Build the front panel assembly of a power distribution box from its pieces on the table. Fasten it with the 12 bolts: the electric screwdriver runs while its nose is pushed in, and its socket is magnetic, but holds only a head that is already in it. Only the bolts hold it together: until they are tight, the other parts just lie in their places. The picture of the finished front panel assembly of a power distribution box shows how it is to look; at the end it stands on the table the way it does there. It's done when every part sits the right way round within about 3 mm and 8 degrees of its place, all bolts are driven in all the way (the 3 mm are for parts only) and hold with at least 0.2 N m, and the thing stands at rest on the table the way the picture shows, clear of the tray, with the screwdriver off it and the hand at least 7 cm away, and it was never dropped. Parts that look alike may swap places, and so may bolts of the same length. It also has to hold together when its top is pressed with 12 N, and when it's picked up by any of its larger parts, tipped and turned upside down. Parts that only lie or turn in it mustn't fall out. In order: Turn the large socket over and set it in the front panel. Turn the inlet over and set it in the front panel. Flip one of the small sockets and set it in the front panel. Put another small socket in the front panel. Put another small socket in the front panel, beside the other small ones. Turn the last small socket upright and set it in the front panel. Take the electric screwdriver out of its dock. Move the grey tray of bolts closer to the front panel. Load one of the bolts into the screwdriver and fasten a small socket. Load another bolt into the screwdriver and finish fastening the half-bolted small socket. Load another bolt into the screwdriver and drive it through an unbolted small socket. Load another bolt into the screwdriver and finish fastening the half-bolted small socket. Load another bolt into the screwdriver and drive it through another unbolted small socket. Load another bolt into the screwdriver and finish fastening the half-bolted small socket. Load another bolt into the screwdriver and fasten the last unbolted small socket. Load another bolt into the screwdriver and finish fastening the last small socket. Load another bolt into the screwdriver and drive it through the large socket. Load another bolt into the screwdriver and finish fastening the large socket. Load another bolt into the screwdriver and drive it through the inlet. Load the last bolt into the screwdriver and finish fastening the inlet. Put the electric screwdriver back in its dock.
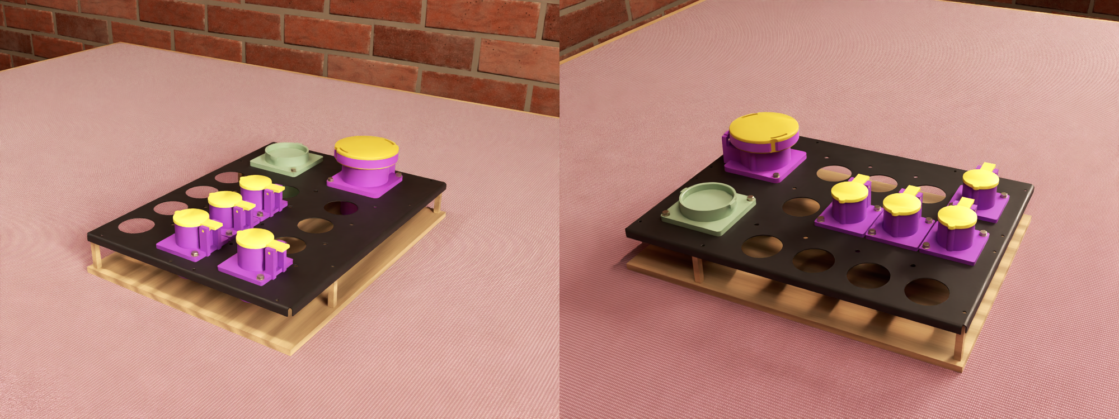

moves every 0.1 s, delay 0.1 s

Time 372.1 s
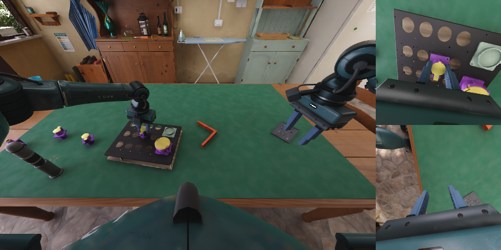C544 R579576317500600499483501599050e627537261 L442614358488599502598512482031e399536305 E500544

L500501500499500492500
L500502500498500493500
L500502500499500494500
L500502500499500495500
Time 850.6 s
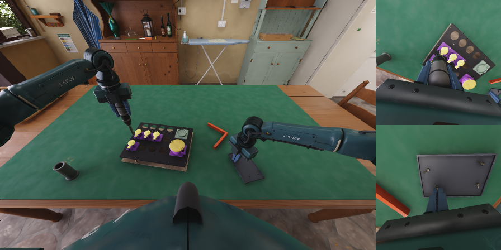C544 R552636330496600498545500411002e610557287 L428588357500600500597500525035e387547296 E500544

hold
hold
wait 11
L500500500
L500502499
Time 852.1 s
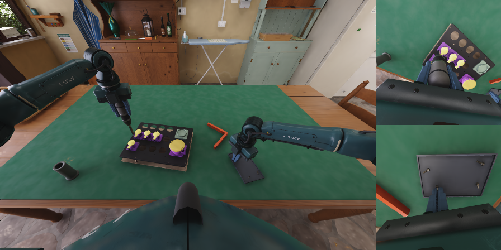C544 R552636330496600498545500411002e610557287 L428588357500600500597500525035e387547296 E500544

L500503499
L500503499
hold
L500501500
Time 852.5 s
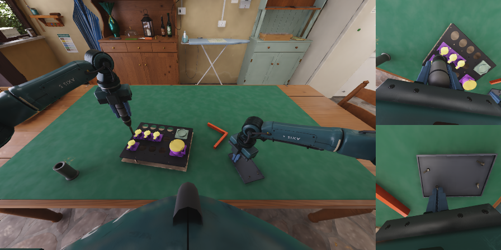C544 R552636330496600498545500411002e610557287 L428589357500600501597500525035e387548296 E500544

L500501500
hold
L500501500
L499501500
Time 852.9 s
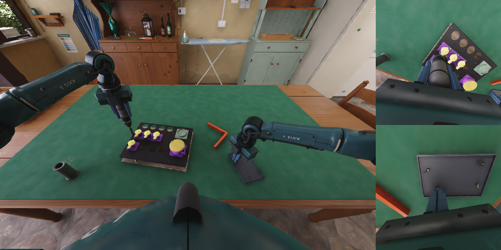C544 R552636330496600498545500411002e610557287 L428590357500600500597500525035e387548296 E500544

L500499500
hold
hold
hold
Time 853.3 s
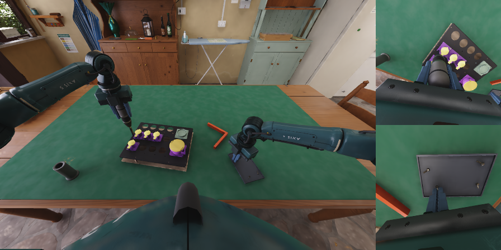C544 R552636330496600498545500411002e610557287 L428590357500600500597500525035e387548296 E500544

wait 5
L499499499
hold
L499499499
L500499499
